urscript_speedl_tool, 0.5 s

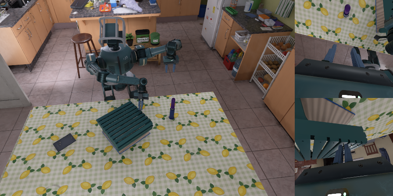R -72 1087 1005, -9 71 -70, 99 -3 -15, 6. L 159 879 1211, 0 100 0, -99 0 -12, 46. Base. Camera 1283, -1 70 72, 100 2 0

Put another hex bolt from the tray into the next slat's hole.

speedl(in_tool([0.008, 0.000, 0.009, 0.00, 0.00, 0.00]), a=5) # right
rq_move(255) # right
speedl(in_tool([0.000, 0.000, 0.000, 0.00, 0.00, 0.00]), a=5) # left
rq_move(149) # left
set_base([0.000, 0.000, 0.000])
